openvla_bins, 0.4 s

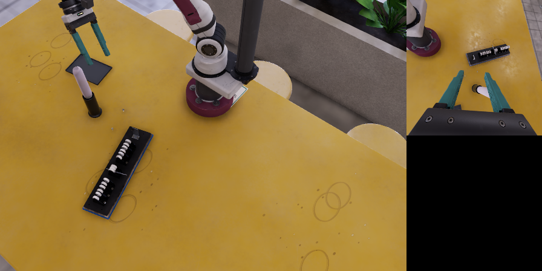R -311 -234 1131, 32 83 47, -70 54 -47, 50. Camera 1875, 0 -52 -85

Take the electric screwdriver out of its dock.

96 134 127 182 65 116 160
